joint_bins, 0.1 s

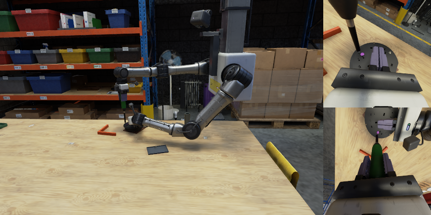R joints 86 5 -78 45 79 -95 8, 691 -59 229, 2 0 -100, -50 86 0, 30. L joints 35 -1 -24 68 70 -55 119, 637 -59 75, 33 -89 -33, -94 -35 0, 1. Torso joints 296. Base. Camera 512 1269 583, -6 -95 -31, -100 7 -3

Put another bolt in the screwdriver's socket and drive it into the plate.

128 128 128 128 128 128 128 1 128 128 128 127 128 128 127 15 128 128 128 128
